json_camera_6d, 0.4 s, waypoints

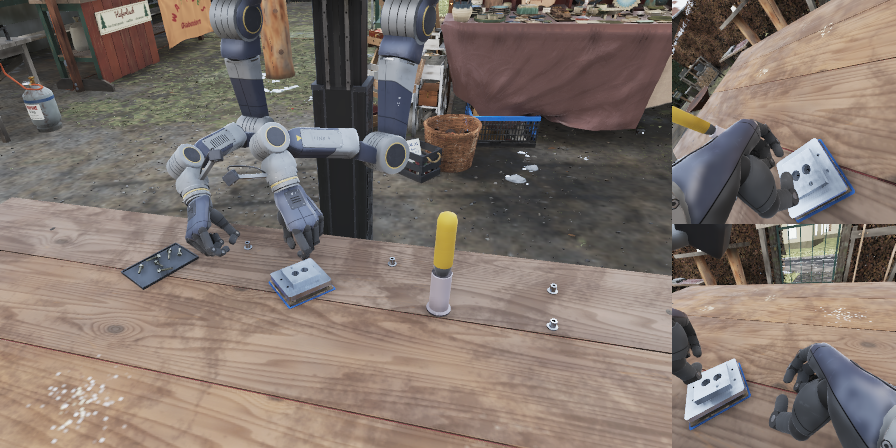R -226 57 1028, 67 70 23, -26 52 -81, 9, tips 18 29 105, 19 61 105, 6 44 72, -10 41 64, -21 39 58. L -79 62 982, 5 84 54, -52 -44 73, 12, tips 17 -28 106, 18 -66 107, 7 -43 74, -10 -40 65, -21 -39 58. Base. Camera 662, -4 -84 -54
{"right": {"position": [-0.226, 0.057, 1.028], "rotation": [0.692, -0.484, -0.535, -0.263, 0.522, -0.812], "gripper": 0.009, "thumb": [0.018, 0.029, 0.105], "index": [0.019, 0.061, 0.105], "middle": [0.006, 0.044, 0.072], "ring": [-0.010, 0.041, 0.064], "little": [-0.021, 0.039, 0.058]}, "left": {"position": [-0.079, 0.062, 0.982], "rotation": [-0.850, 0.316, -0.421, -0.524, -0.436, 0.732], "gripper": 0.012, "thumb": [0.017, -0.028, 0.106], "index": [0.018, -0.066, 0.107], "middle": [0.007, -0.043, 0.074], "ring": [-0.010, -0.040, 0.065], "little": [-0.021, -0.039, 0.058]}, "base": [0.000, 0.000, 0.000]}

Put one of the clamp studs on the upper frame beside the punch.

{"right": {"position": [-0.226, 0.057, 1.028], "rotation": [0.692, -0.484, -0.535, -0.263, 0.522, -0.812], "gripper": 0.014, "thumb": [0.017, 0.026, 0.107], "index": [0.017, 0.068, 0.108], "middle": [0.006, 0.044, 0.074], "ring": [-0.010, 0.041, 0.066], "little": [-0.021, 0.039, 0.060]}, "left": {"position": [-0.079, 0.062, 0.982], "rotation": [-0.851, 0.315, -0.421, -0.524, -0.436, 0.732], "gripper": 0.015, "thumb": [0.017, -0.026, 0.106], "index": [0.017, -0.068, 0.108], "middle": [0.007, -0.043, 0.074], "ring": [-0.010, -0.040, 0.066], "little": [-0.021, -0.039, 0.060]}, "base": [0.000, 0.000, 0.000]}
